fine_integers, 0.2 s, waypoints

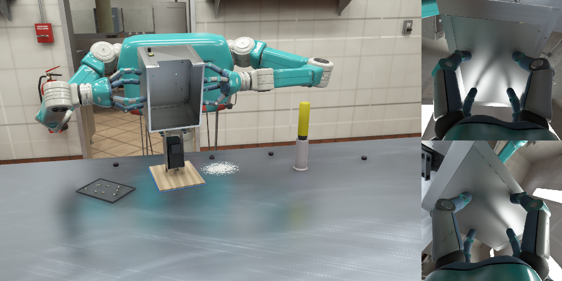R 469 -121 1047, -20 98 1, 29 5 96, 90, tips 0 -52 123, 48 0 123, 0 51 123, -56 0 124. L 435 57 1047, 20 -98 0, 38 8 -92, 90, tips 0 52 123, 52 0 123, 0 -51 123, -52 0 123. Base. Camera 1452 -34 1229, -94 11 -33, 13 99 -2
46861,-12110,104731,-956,-19981,-19494,8957,0,-5163,12344,4807,0,12278,0,5134,12287,-5574,0,12351,43454,5747,104652,1963,19560,-18742,8975,0,5174,12295,5202,0,12312,0,-5141,12342,-5226,0,12345,0,0,0

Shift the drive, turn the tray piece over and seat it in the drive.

46443,-10920,104779,-3133,-18938,-17871,8919,0,-5157,12348,5361,0,12391,0,5093,12375,-5674,0,12351,43516,4854,104809,-419,20499,-20258,8825,0,5168,12383,4760,0,12455,0,-5046,12345,-5716,0,12400,0,0,0
